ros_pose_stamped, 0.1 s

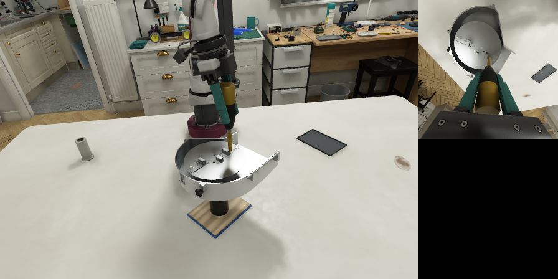R 430 75 304, 12 19 -97, -87 50 0, 36. Camera 993 50 613, -83 -4 -56, 1 100 -9
pose: {position: {x: 0.4301, y: 0.0751, z: 0.3035}, orientation: {x: -0.497, y: 0.860, z: 0.055, w: 0.100}}
gripper: {position: 0.0362}

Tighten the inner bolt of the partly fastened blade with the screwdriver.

pose: {position: {x: 0.4301, y: 0.0750, z: 0.3021}, orientation: {x: -0.497, y: 0.860, z: 0.054, w: 0.099}}
gripper: {position: 0.0001}
